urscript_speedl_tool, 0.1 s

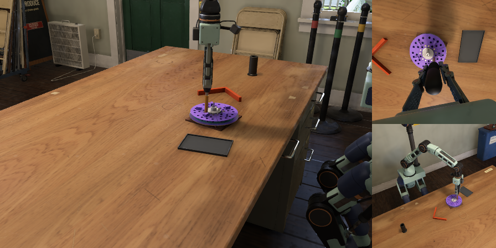R 72 358 1112, -1 100 1, -3 1 -100, 32. Base. Camera 509, 0 42 91, 100 -1 0

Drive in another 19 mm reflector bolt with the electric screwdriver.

speedl(in_tool([0.000, 0.000, 0.000, 0.00, 0.00, 0.00]), a=5)
rq_move(255)
set_base([0.000, 0.000, 0.00])
